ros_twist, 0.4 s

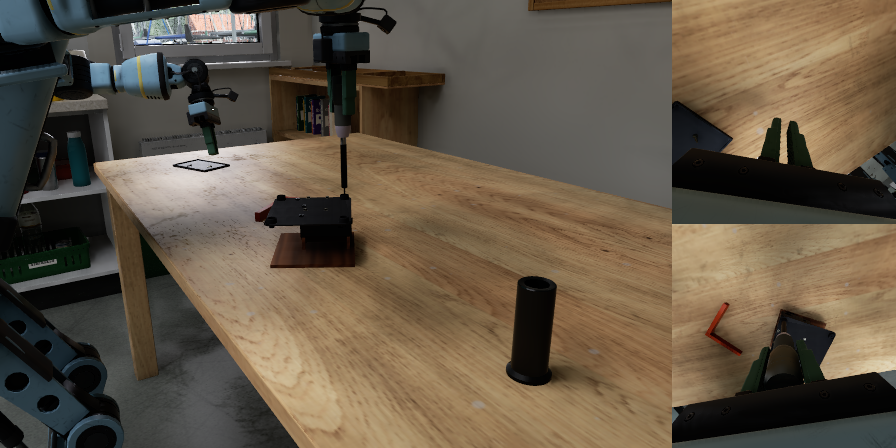R 547 -232 243, 1 0 -100, 0 -100 0, 35. L 500 389 75, 3 -34 -94, -56 -79 27, 10. Base. Camera 50 -1098 356, 46 83 -31, 87 -49 -2

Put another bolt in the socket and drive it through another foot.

right_twist: {linear: {x: 0.000, y: 0.000, z: 0.000}, angular: {x: 0.00, y: 0.00, z: 0.00}}
right_gripper: {position: 0.000}
left_twist: {linear: {x: 0.021, y: 0.222, z: -0.034}, angular: {x: 0.61, y: 0.16, z: 0.45}}
left_gripper: {position: 0.010}
cmd_vel: {linear: {x: 0.000, y: 0.000}, angular: {z: 0.000}}
